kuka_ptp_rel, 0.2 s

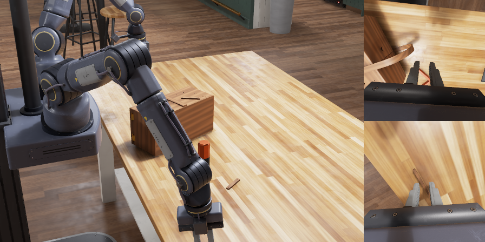R joints 62 48 -4 76 4 35 -136, 318 -650 804, 15 1 -99, 92 -37 14, 20. L joints -15 24 -19 117 -19 40 13, 394 229 972, 1 0 -100, 0 100 0, 20. Torso joints 581. Base. Camera -92 -1621 1673, 30 85 -44, 94 -34 -1

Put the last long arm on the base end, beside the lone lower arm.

R: PTP_REL {A1 -2.99, A2 1.20, A3 -1.42, A4 -1.32, A5 -7.11, A6 2.55, A7 -5.55}
